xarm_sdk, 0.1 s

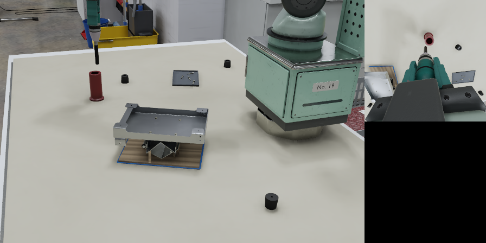R 516 -322 268, 5 -1 -100, -28 -96 0, 35. Camera 674 1009 591, -28 -85 -45, -95 31 2
arm.set_servo_cartesian([516.0, -321.9, 267.5, -180.0, -3.0, -16.1])
arm.set_gripper_position(320)

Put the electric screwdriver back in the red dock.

arm.set_servo_cartesian([522.2, -342.1, 258.1, -180.3, -3.4, -19.8])
arm.set_gripper_position(2)
